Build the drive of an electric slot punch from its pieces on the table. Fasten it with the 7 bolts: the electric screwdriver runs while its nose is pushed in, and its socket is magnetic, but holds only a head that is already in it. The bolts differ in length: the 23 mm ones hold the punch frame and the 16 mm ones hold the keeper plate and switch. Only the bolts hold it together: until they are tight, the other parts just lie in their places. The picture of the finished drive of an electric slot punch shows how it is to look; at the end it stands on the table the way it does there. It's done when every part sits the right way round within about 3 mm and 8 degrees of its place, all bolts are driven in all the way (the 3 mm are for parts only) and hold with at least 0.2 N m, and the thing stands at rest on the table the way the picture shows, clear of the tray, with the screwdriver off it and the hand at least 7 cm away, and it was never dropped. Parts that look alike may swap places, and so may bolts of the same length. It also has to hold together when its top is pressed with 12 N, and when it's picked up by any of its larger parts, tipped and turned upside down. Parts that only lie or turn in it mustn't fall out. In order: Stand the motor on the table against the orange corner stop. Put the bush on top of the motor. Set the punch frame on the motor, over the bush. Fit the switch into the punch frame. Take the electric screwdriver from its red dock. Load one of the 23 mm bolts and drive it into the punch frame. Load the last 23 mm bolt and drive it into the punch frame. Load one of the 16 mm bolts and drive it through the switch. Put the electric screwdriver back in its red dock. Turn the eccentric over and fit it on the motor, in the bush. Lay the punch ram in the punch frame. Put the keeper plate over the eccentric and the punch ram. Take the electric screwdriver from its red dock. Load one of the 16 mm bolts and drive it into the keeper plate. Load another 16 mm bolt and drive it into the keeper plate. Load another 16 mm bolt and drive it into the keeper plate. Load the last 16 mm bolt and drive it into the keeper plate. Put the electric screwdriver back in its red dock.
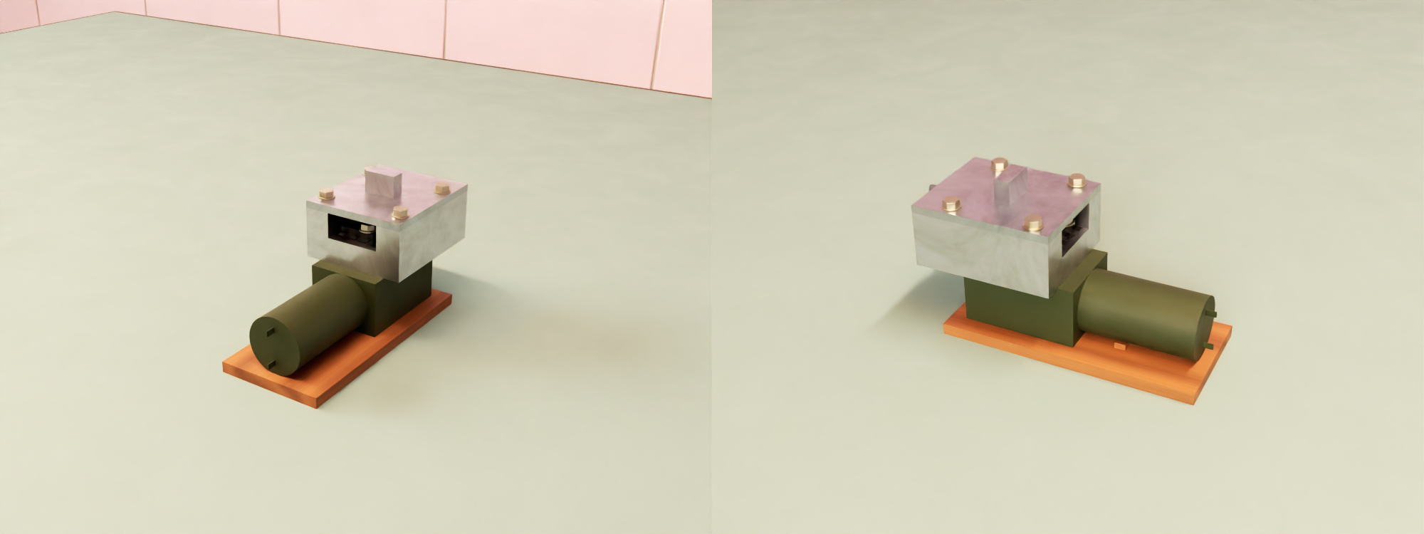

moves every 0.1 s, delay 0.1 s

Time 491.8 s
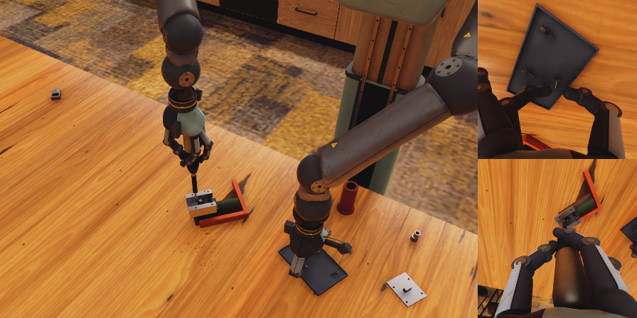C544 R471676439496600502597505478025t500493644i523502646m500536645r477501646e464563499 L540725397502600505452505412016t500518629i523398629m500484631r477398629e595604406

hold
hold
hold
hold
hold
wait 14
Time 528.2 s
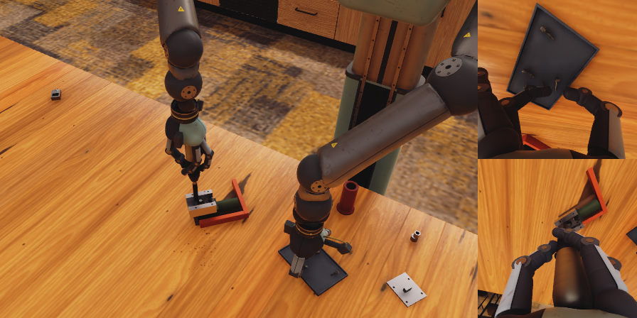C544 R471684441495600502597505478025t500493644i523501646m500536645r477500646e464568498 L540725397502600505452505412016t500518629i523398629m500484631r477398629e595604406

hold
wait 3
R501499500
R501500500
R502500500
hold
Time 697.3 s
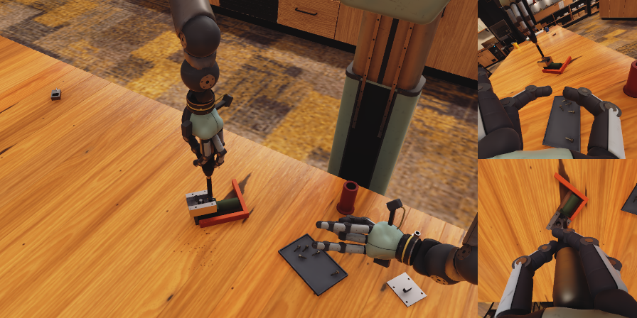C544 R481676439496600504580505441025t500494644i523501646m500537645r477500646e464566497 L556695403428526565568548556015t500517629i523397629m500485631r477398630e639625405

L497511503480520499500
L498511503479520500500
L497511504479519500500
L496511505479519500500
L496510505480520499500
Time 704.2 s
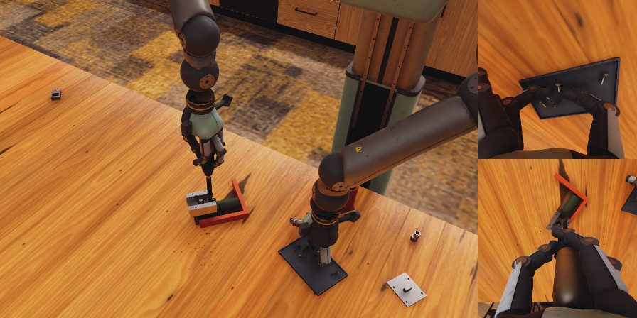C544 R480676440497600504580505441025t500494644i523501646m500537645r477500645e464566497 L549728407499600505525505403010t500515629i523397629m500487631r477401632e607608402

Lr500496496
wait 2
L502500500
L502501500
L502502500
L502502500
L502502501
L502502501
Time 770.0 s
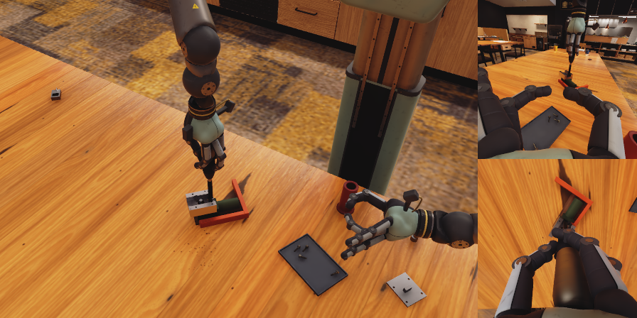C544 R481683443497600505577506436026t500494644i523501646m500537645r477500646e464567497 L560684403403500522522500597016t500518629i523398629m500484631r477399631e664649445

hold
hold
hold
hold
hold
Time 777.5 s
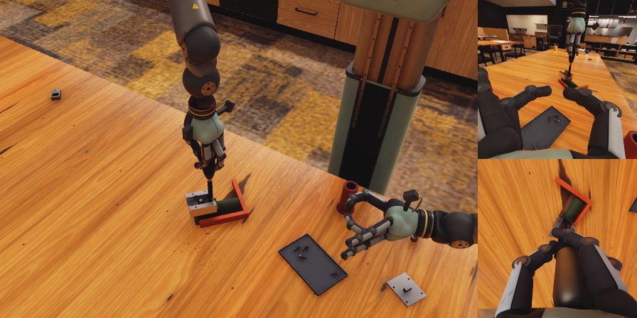C544 R481683443497600505577506436026t500494644i523501646m500537645r477500646e464567497 L560684403403500522522500597016t500518629i523398629m500484631r477399631e664649445

R501500501
R501502501
R501504501
hold
hold
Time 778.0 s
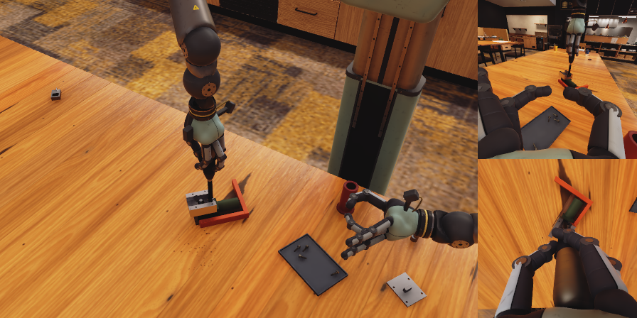C544 R481683443497600505577506436025t500494644i523501646m500537645r477500646e464568497 L560684404403500522522500597016t500518629i523398629m500484631r477399631e664649444

hold
R501502501
hold
hold
hold
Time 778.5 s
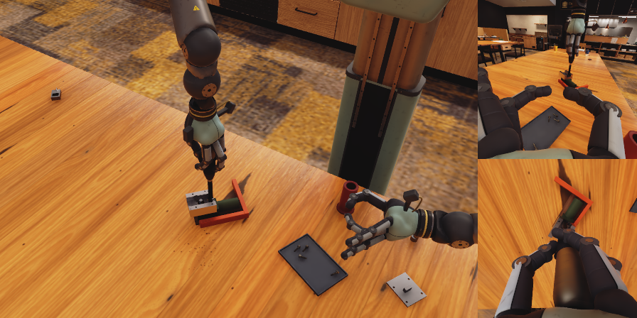C544 R481684443497600505577506436025t500494644i523501646m500537645r477500646e465568496 L560684403403500522522500597016t500518629i523398629m500484631r477399631e664649444

R500502502
hold
R501502501
R501502501
hold
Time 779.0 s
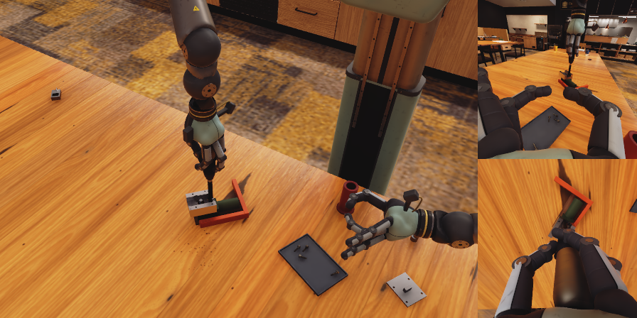C544 R481684443497600505577506436025t500494644i523501646m500537645r477500646e465568496 L560684403403500522522500597016t500518629i523398629m500484631r477399631e664649444

hold
R501502501
R501503502
hold
hold
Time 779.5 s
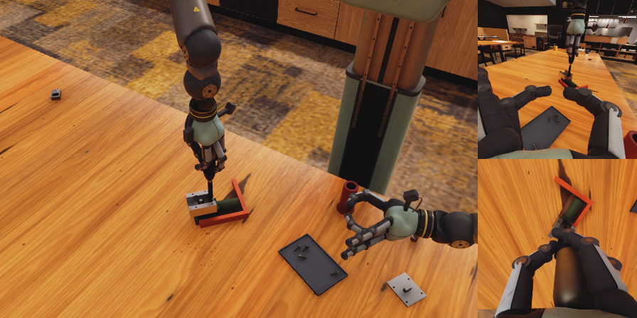C544 R481684443497600505577506436025t500494644i523501646m500537645r477500646e465568496 L560684403403500522522500597016t500518629i523398629m500484631r477399631e664649444

hold
hold
hold
R500502501
hold
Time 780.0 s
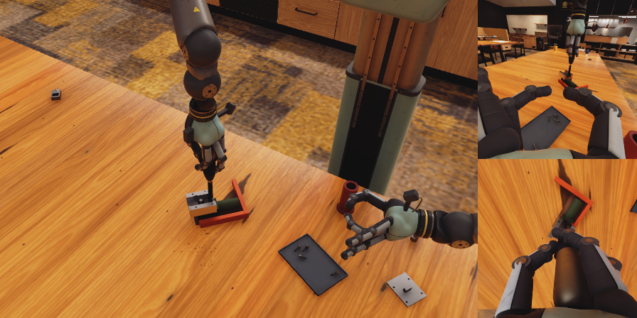C544 R481684443497600505577506436025t500494644i523501646m500537645r477500646e465568496 L560684403403500522522500597016t500518629i523398629m500484631r477399631e664649444

hold
R501502501
hold
hold
hold
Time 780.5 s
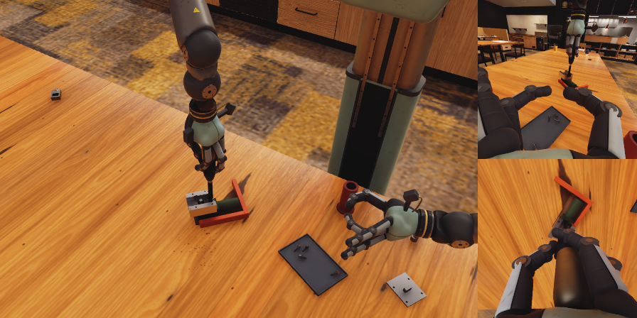C544 R481684443497600505577506436025t500494644i523501646m500537645r477500646e465568496 L560684403403500522522500597016t500518629i523398629m500484631r477399631e664649444

hold
Ri500501501
Ri500502501
R501502501
hold
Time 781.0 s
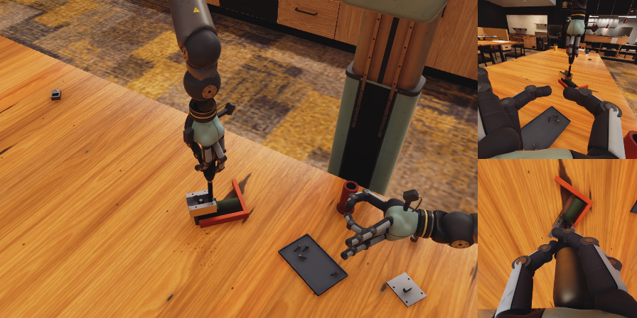C544 R481685443497600505577506436025t500494644i523501646m500537645r477500646e465568496 L560684404403500522522500597016t500518629i523398629m500484631r477399631e664649444

Ri500499500
Rr500501500
R501502502
hold
R500503501
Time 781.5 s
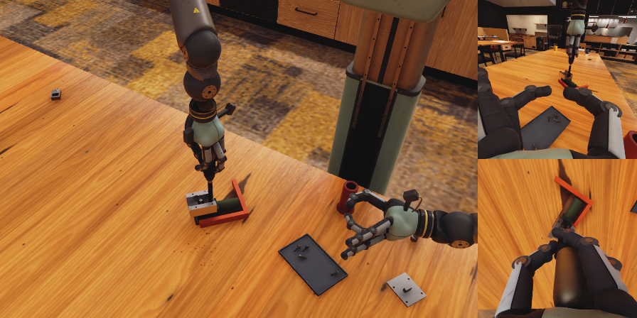C544 R481685443497600505577506436025t500494644i523501646m500537645r477500645e465569496 L560684403403500522522500597016t500518629i523398629m500484631r477399631e664649444

hold
hold
hold
hold
hold
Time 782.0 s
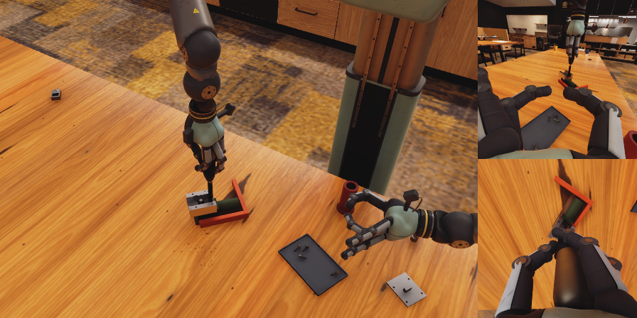C544 R481685443497600505577506436025t500494644i523501646m500537645r477500645e465569496 L560684404403500522522500597016t500518629i523398629m500484631r477399631e664649444

hold
hold
R500503502i500499499r500501501
hold
R500503501
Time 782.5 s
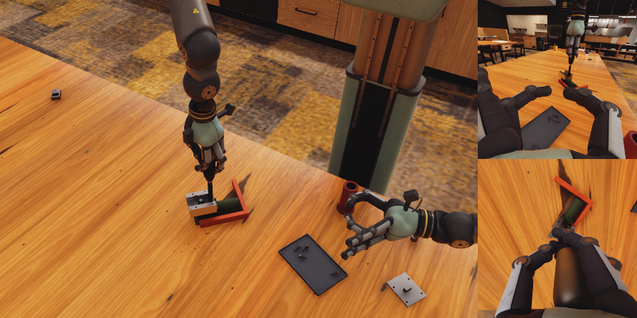C544 R481685443497600505577506436025t500494644i523500646m500537645r477500646e465569496 L560684403403500522522500597016t500518629i523398629m500484631r477399631e664649444

hold
Rr500499500
Ri500501500
hold
hold
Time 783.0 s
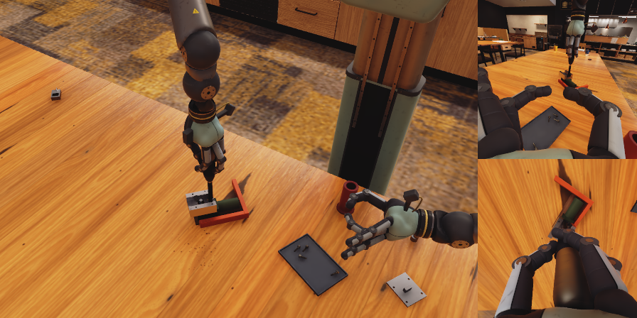C544 R481685443497600505577506436025t500494644i523501646m500537645r477500646e465569496 L560684404403500522522500597016t500518629i523398629m500484631r477399631e664649444

hold
hold
hold
hold
R501500501
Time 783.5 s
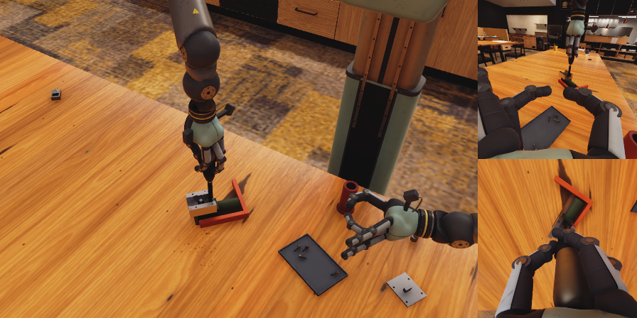C544 R481685443497600505577506436025t500494644i523501646m500537645r477500646e465569496 L560684404403500522522500597016t500518629i523398629m500484631r477399631e664649444

R501482501
R500463500
R500466499
hold
hold
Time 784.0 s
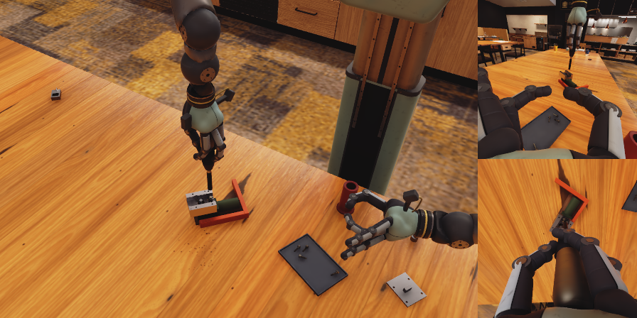C544 R481674443497600505577506436026t500494644i523501646m500537645r477500646e464563499 L560684404403500522522500597016t500518629i523398629m500484631r477399631e664649445

hold
hold
R500498501
Rr500499499
hold
hold
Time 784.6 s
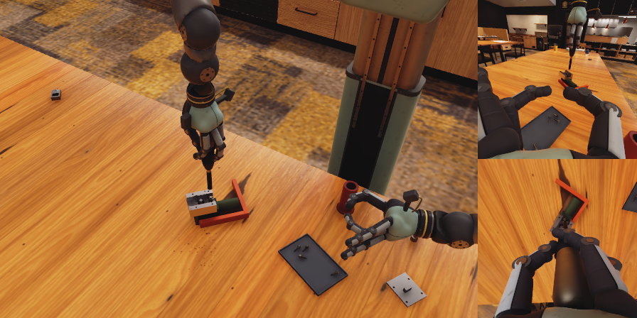C544 R481674443497600505577506436026t500494644i523501646m500537645r477500646e464563499 L560684403403500522522500597016t500518629i523398629m500484631r477399631e664649445

Ri500500501
hold
hold
hold
Ri500499499
hold
hold
hold
hold
hold
hold
hold
hold
hold
hold
hold
hold
hold
hold
hold
hold
hold
hold
hold
hold
hold
hold
hold
hold
hold
hold
hold
hold
hold
hold
hold
hold
hold
hold
hold
hold
hold
hold
hold
hold
hold
hold
hold
hold
hold
hold
Rr500500501
hold
hold
Rr500499499
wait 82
Rr500499499
hold
hold
L502499500
R501495501 L505498498
R502492501 L511497494
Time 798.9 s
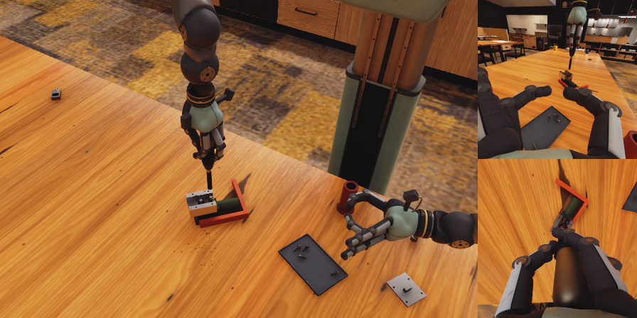C544 R481674443497600505577506436026t500494644i523501646m500537645r477500645e464563499 L560684403403500522522500597016t500518629i523398629m500484631r477399631e665649444

R506489501 L518496490e511491488
R512488502500499500500 L526495485e518486483
R521487503 L533493480
R531488503500499500500 L538491476e520480477
R541492502500498500500 L541491474
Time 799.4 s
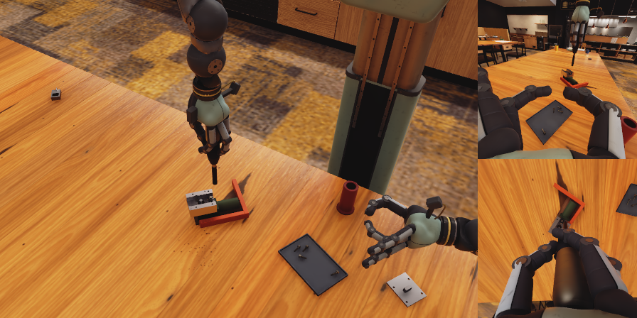C544 R487669443497600505577506437025t500494644i523501646m500537645r477500645e464560498 L573681395403500522522500597016t500518629i523398629m500484631r477399631e674641436

R546496501500498500500e512499479 L541493474e518474472
R549499501500498500500 L539492475
R551500502 L538492477e511473473
R551501504500498499500 L532493481
R550500505500498499500r500500501 L525494486e504479481
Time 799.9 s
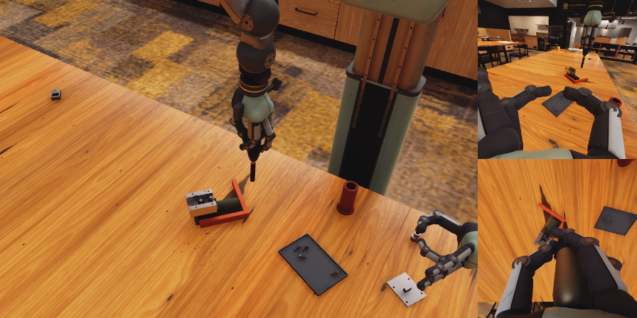C544 R514668444496600505579506440025t500494644i523501646m500537645r477500645e472561485 L595678381402500522522500598016t500518629i523398629m500484631r477399631e682627422

R551500504500498500500 L517495492
R552499502499498500500 L510496496
R553500503500498499500r500499499e531505469 L504497499
R552500505500498499500 Le498499498
R551500505499498499500e537502471
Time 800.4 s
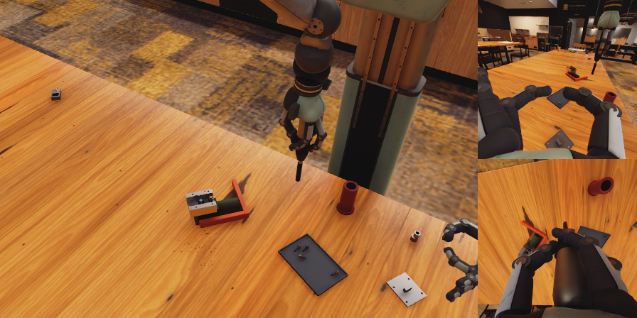C544 R542669445496600505582506443025t500494644i523501646m500537645r477500646e488564468 L602676376403500522522500597016t500518629i523398629m500484631r477399631e683622418

R549501505500498499500e542494473 Le500503500
R546501503
R541504504500499500500
R530502501499498500500
R521504501e521504491
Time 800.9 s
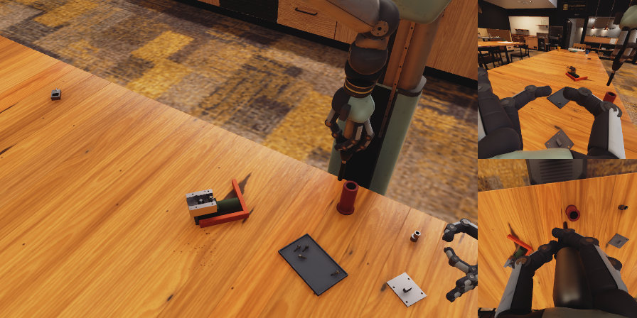C544 R567671447496600505583506445025t500494644i523501646m500537645r477500645e508565457 L602676376403500522522500597016t500518629i523398629m500484631r477399631e683623419

R511503501 Le498500498
R505503502
hold
hold
hold
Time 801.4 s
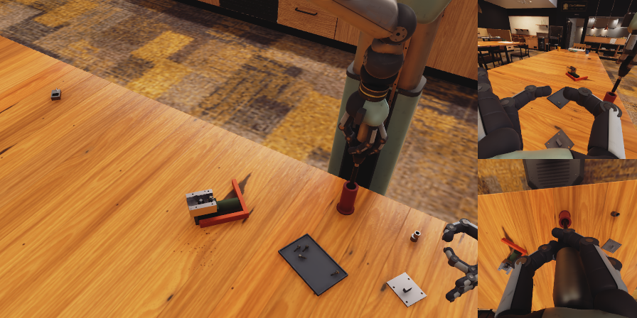C544 R572673447496600505584506446025t500494644i523501646m500537645r477500645e511567455 L602676376403500522522500597016t500518629i523398629m500484631r477399631e683623419

hold
hold
hold
hold
hold
hold
hold
hold
hold
hold
hold
hold
hold
hold
hold
Rr500500501
hold
hold
Rr500499499
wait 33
R500500501
R500502501
R500507502
